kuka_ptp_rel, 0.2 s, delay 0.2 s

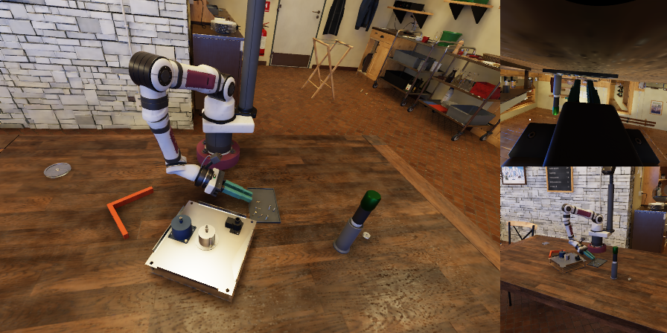R joints 35 63 131 54 75 -36, 251 78 787, 23 90 -38, -97 25 0, 12. Camera 755 -66 1329, -75 20 -62, 17 98 11

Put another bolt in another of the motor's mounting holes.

PTP_REL {A1 -1.19, A2 1.53, A3 -0.80, A4 0.93, A5 0.60, A6 -0.87}
